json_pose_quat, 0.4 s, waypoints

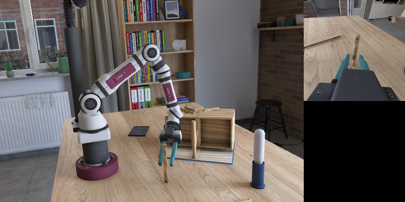R 239 -180 75, -43 -75 -50, -87 50 0, 30. Camera -18 -1036 523, 24 94 -23, 96 -26 -6
{"arm": {"position": [0.239, -0.180, 0.075], "rotation": [0.434, 0.434, -0.749, 0.251], "gripper": 0.030}}

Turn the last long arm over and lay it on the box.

{"arm": {"position": [0.239, -0.180, 0.074], "gripper": 0.000}}
